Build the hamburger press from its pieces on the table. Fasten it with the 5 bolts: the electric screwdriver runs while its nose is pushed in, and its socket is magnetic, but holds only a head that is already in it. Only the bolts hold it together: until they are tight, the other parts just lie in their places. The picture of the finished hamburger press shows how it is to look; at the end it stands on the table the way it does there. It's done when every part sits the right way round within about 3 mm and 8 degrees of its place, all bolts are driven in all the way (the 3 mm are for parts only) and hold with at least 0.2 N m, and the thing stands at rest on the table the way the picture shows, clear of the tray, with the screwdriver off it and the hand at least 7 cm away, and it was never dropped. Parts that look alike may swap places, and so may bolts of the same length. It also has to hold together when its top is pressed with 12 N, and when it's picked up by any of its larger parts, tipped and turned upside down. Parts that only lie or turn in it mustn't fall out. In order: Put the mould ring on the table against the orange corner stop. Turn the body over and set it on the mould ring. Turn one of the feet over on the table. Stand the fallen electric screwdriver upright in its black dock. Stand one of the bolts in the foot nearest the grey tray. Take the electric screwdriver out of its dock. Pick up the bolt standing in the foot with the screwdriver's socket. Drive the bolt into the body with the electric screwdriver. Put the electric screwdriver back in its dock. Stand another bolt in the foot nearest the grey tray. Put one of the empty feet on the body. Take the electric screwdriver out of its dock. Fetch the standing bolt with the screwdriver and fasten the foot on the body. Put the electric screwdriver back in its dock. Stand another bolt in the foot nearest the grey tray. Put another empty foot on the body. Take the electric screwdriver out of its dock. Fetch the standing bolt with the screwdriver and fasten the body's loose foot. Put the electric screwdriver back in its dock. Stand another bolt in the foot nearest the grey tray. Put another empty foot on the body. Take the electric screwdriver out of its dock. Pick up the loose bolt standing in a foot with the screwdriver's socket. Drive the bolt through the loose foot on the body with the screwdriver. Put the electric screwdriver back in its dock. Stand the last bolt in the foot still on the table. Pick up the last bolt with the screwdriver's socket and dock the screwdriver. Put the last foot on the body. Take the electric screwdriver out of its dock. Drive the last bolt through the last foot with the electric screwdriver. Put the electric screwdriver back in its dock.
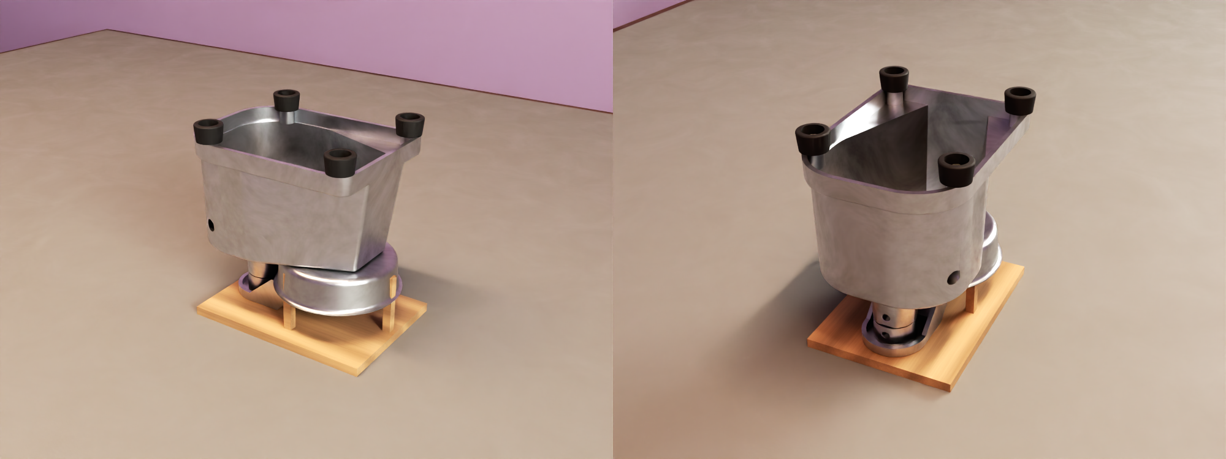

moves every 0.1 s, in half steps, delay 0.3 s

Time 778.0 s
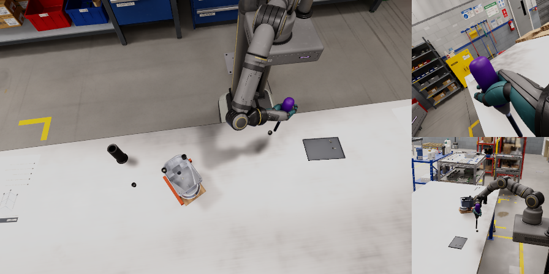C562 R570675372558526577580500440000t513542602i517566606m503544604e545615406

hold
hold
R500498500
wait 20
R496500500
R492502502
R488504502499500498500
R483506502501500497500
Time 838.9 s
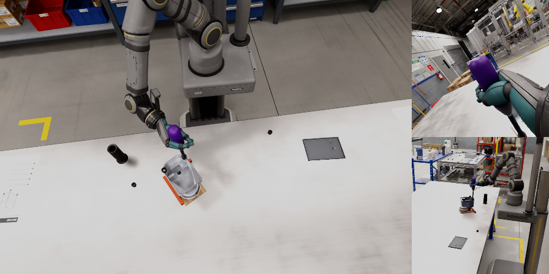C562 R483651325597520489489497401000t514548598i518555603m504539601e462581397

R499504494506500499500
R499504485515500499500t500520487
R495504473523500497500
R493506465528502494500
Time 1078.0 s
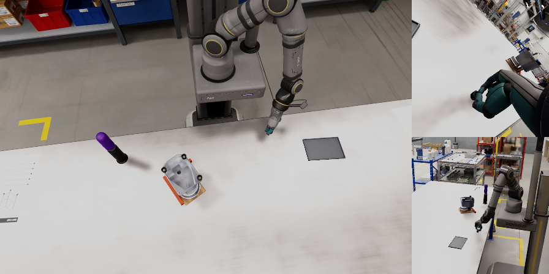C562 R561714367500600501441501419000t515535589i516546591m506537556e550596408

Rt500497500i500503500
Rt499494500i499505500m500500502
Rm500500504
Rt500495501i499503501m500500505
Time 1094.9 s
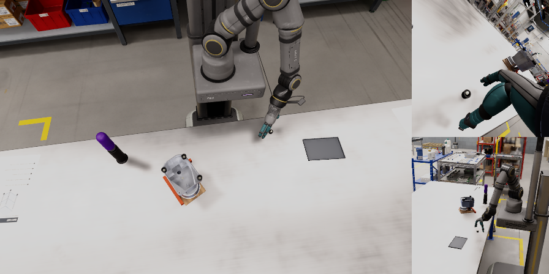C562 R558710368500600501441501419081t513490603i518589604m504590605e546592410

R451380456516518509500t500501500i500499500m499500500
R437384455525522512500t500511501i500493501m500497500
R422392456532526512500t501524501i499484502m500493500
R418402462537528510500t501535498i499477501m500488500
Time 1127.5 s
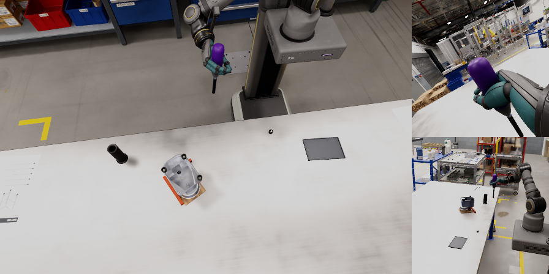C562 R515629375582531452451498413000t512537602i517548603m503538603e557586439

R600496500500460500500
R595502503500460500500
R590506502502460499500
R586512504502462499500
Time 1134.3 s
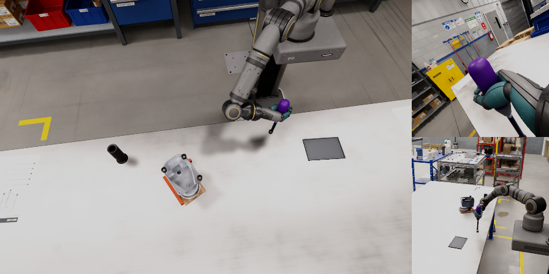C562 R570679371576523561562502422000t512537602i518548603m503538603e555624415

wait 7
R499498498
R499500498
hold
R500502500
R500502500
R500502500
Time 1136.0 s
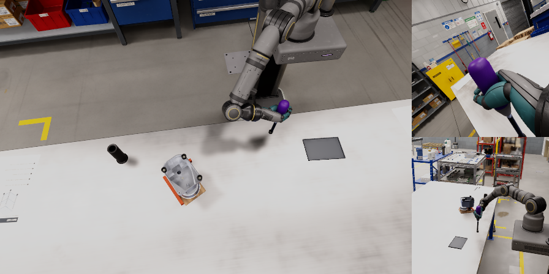C562 R570680371576523561562502422000t512537602i518548603m503538603e555625415

hold
hold
hold
hold
hold
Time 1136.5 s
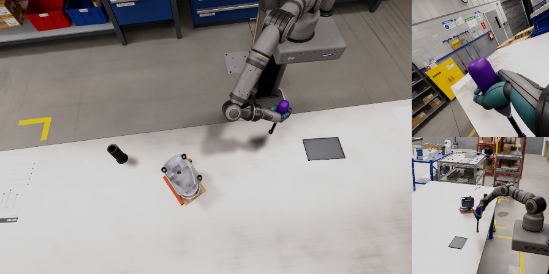C562 R570680371576524561562502422000t512537602i518548603m503538603e555625415

hold
hold
hold
R502500499
R503500496500510500500
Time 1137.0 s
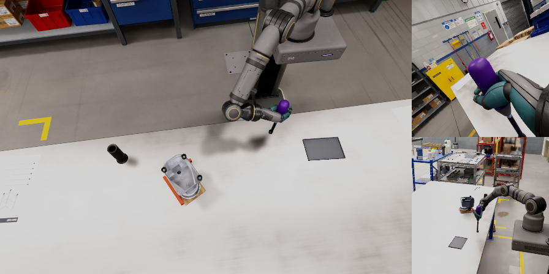C562 R570680371576523561562502422000t512537602i518548603m503538603e555625415

R505498493500524500500
R506498490500538500500
R506498490498546501500
R506500490498548501500
R506498490498548501500
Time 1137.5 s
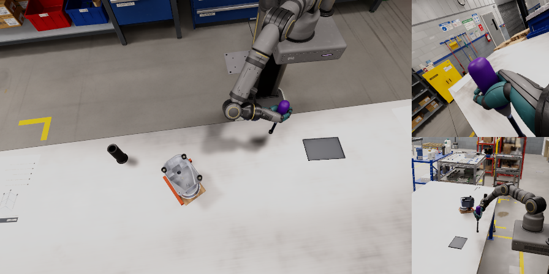C562 R570680370580523556557502418000t512537602i518548603m503538603e555624415

R504500491500548500500
R503498489500548500500
R503500489500548500500
R503500489498548501500
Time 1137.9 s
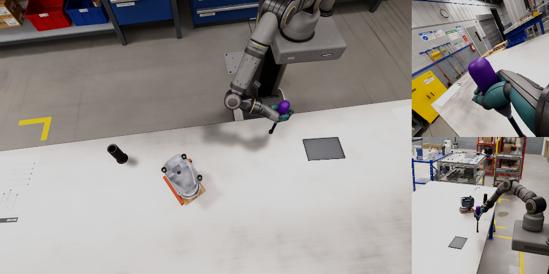C562 R572680368591523533534502406000t512537602i518548603m503538603e553615419

R501500490498548501500
R501498488500546500500
R499498489500546500500m501497499
R501500488500546500500
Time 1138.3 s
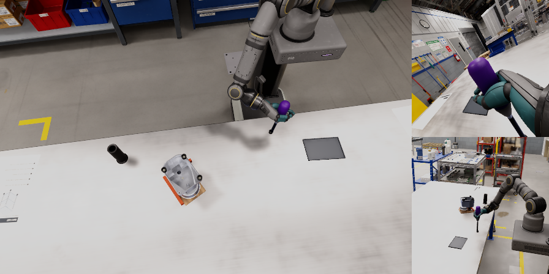C562 R572680366597523508508501400000t512537602i518548603m503538603e552608423

R499500489500548500500
R499500489500548500500
R499500489500548500500
R497500490500548500500
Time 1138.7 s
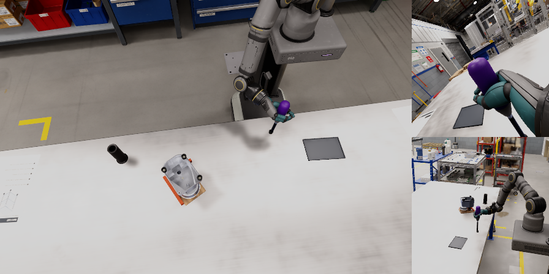C562 R572680363596523483482501402000t512537602i518548603m503538604e552602427

R497500490501548502500
R495500491501546502500
R496500493501536502500
R497500495500522500500
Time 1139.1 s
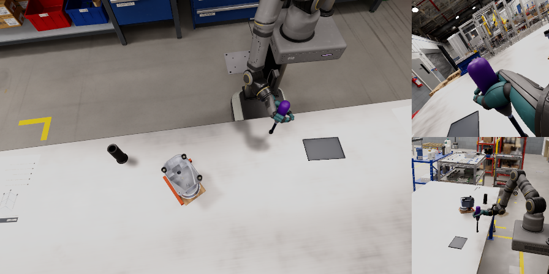C562 R572680361588523459457501410000t512537602i518548603m503538604e552599430

hold
hold
hold
hold
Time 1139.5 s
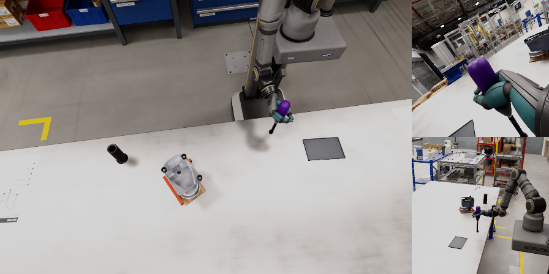C562 R571680359579524443441501419000t512537602i518548603m503538604e553597431

Re473508526
hold
R499498503
R499498507
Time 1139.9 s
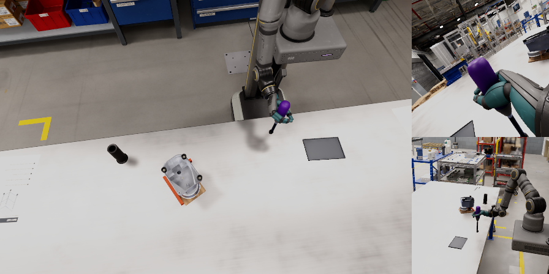C562 R571680359578523442441501420000t512537602i518548603m503538604e553597431

R499496510
R499496510
R499496510
hold
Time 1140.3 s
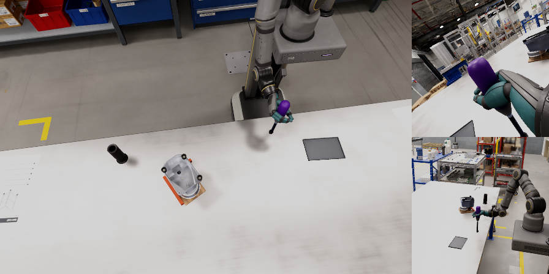C562 R571680360578523442441501420000t512537602i518548603m503538604e549598434

R499498503
R499498494
R499498489
R501498488503500501500
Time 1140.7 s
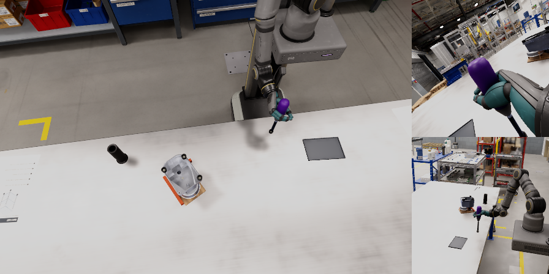C562 R571679361578523442441501420000t512537602i518548603m503538604e549597435

hold
R501500497
R500502500
R500504500
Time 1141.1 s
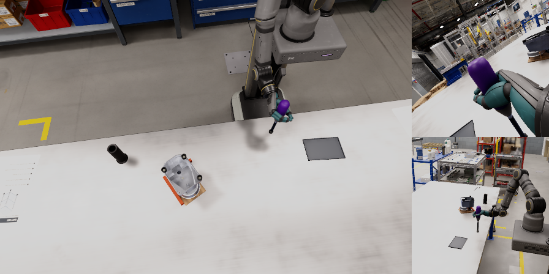C562 R571679360579523443441502420000t512537602i518548603m503538604e550597434

Rm501496498
R500498500t499504499
R500494500m501497498
R500488500
R500482500
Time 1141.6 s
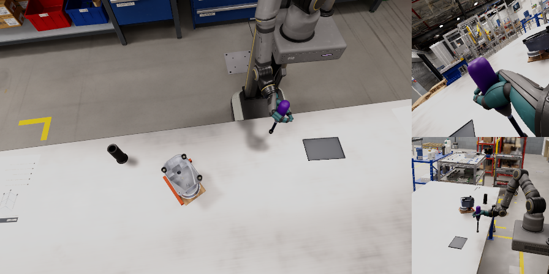C562 R571680360578524443441502420000t513537602i518548603m503538604e550597434

R498478496m500498499
R498476492
R499480485
R498484480m500497498
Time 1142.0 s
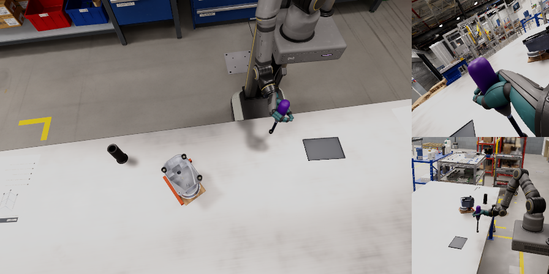C562 R571679360578524443441502420000t513537603i518548603m504538603e550596435

R499490482
R497494486
R498496492
hold
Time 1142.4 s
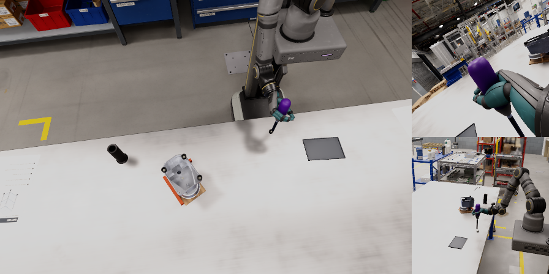C562 R570676358578523443441502420000t513537603i518548603m504538604e552594435

hold
hold
hold
hold
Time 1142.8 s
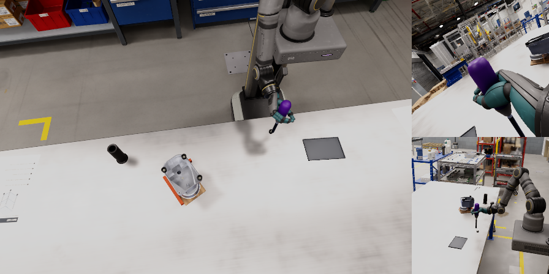C562 R570675356578523443441502420000t513537603i518548603m503538603e552594435

hold
Rt499505498
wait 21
R501500502t498504499
R501502506
R499506512
R500510516498500501500
R499512519
R500512521
R500510516
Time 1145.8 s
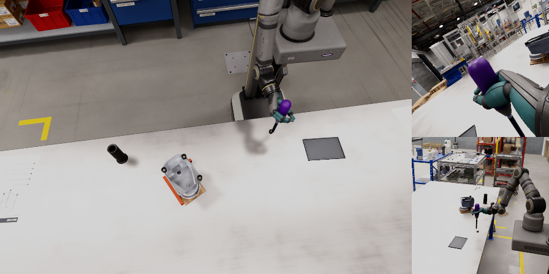C562 R570676357578523443441502420000t512537603i518548603m503538603e552594435

R501508511500500500500
R500508504
hold
hold
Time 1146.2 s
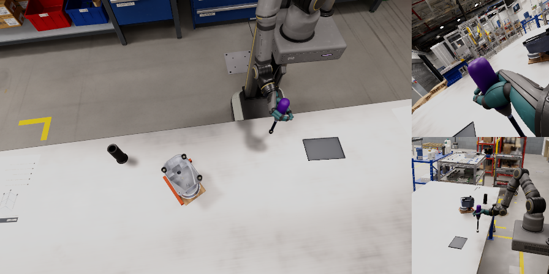C562 R570678360578523442441501420000t512537603i518548603m503538603e550596435

Rt499505498
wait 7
R502498499
hold
hold
R502500499
hold
R500502500
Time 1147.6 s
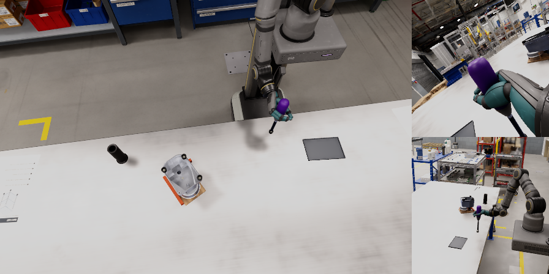C562 R570679361579522442441501420000t513537602i518548603m503538603e550597435

R500502500
R500504500
R500504500
R500504500
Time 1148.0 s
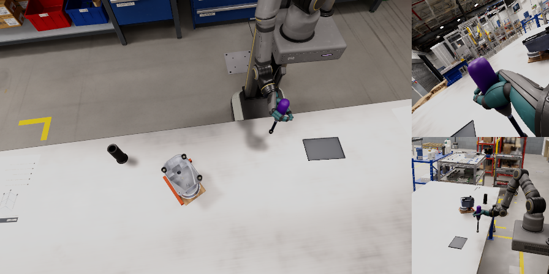C562 R570679361579522442441501420000t513537602i518548603m503538603e550597434

hold
R500498500
hold
hold
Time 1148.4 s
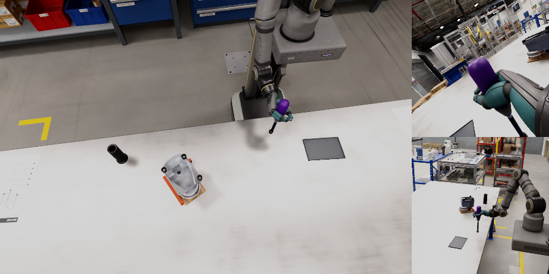C562 R570680361579522442441501420000t513537602i518548603m503538603e549597434

hold
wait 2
Rt498504499
hold
hold
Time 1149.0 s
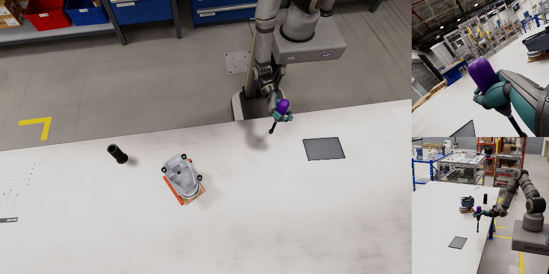C562 R570680361578523442441501420000t513537602i518548603m503538603e550597434

R500500500
hold
R502500499500498500500
R504500503500486500500
R506500503500472500500
R507500508500460500500
R505500509500454500500
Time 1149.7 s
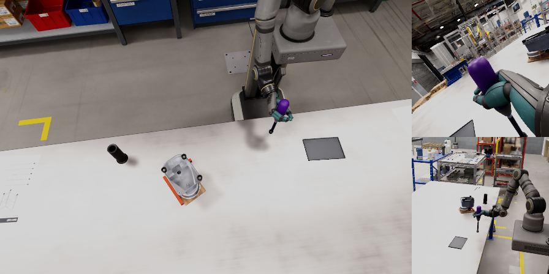C562 R571680361579523442441501419000t512537603i518548603m503538603e550597434

R503500510501452502500
R501498511501452502500
R501500511503452501500t499505498
R501498511502452499500
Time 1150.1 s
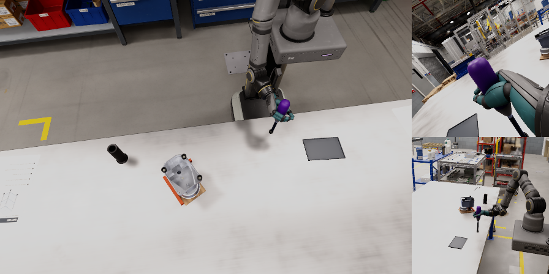C562 R572680362587522457456501410000t512537603i518548603m503538603e549599433

R501500511500452500500
R501500511500452500500
R499500510500452500500
R499498510501452502500
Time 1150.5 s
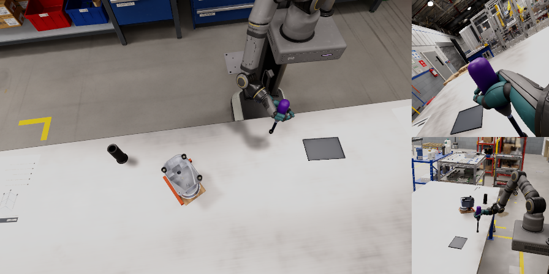C562 R572680364596523481480501402000t513537603i518548603m503538603e549602431

R497498511501452502500
R497498511500454500500
R496500509500454500500
R496500509500454500500
